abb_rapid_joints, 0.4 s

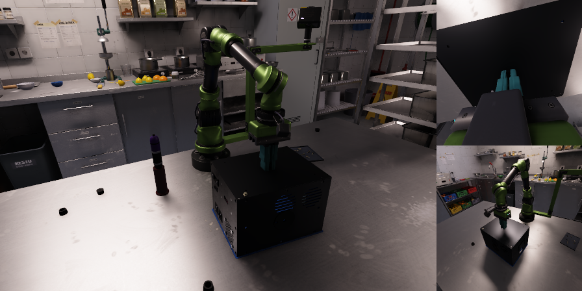R joints 10 17 11 95 -26 80 166, 414 -8 195, 1 0 -100, 13 99 1, 8. Camera 886 -369 524, -83 38 -42, 43 90 -3
MoveAbsJ [10.2,17.1,10.9,95.5,-25.9,80.0,166.2], vmax, fine, tool0;
g_MoveTo 7.5;

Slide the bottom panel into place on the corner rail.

MoveAbsJ [10.1,16.4,10.8,96.8,-25.7,77.9,167.1], vmax, fine, tool0;
g_MoveTo 0.0;
